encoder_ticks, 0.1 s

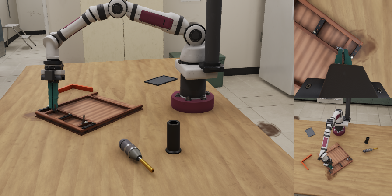R joints 8 65 57 -2 68 -106, 549 -19 797, 7 23 -97, 95 -32 -1, 5. Camera 360 1285 1254, -13 -94 -33, -99 14 -2
2139,2782,2692,2022,2823,839,5

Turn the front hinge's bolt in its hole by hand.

2132,2801,2684,2018,2816,841,0
